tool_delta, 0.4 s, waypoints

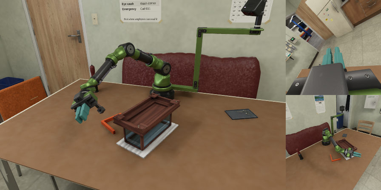R -238 384 624, 11 10 -99, -86 50 -5, 10. Camera 625, -1 43 90, 100 3 0

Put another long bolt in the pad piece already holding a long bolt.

R430418605489492537500
